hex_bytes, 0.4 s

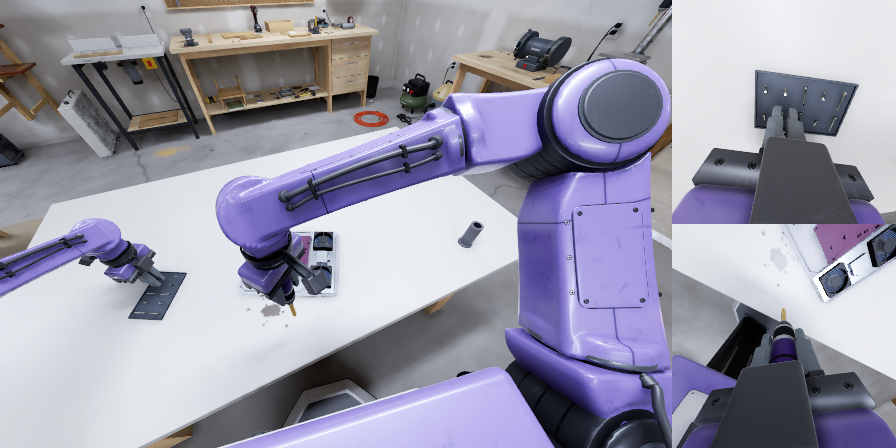R -95 395 183, 0 100 0, 45 0 89, 32. L -537 615 313, 7 100 0, -10 0 -99, 9. Base. Camera 655, 0 75 66, 100 0 0

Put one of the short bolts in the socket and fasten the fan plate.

800800800800800800FF97FC7FE8EA7FC7F480DE61800800800
